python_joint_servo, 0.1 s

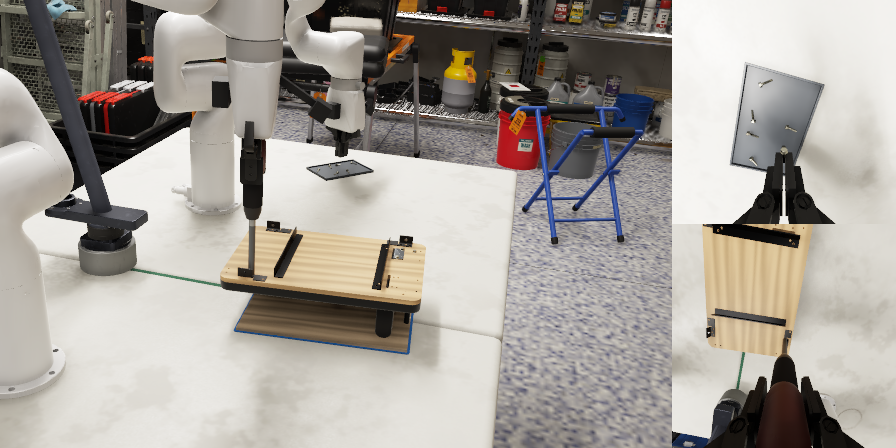R joints -4 -33 34 133 19 76 5, 326 -116 279, -1 1 -100, 26 -97 -1, 34. L joints 40 9 -95 147 17 36 -5, 273 640 73, 0 -1 -100, 89 -45 0, 2. Camera 670 -1010 610, -22 89 -40, 96 26 5
right.servo_j([-0.071, -0.581, 0.590, 2.324, 0.334, 1.332, 0.095])
right.gripper.move(0.034)
left.servo_j([0.703, 0.163, -1.651, 2.560, 0.290, 0.626, -0.079])
left.gripper.move(0.002)

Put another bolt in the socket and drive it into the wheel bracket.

right.servo_j([-0.069, -0.584, 0.593, 2.337, 0.337, 1.323, 0.095])
right.gripper.move(0.000)
left.servo_j([1.074, 0.251, -1.918, 2.616, 0.410, 0.643, -0.381])
left.gripper.move(0.000)
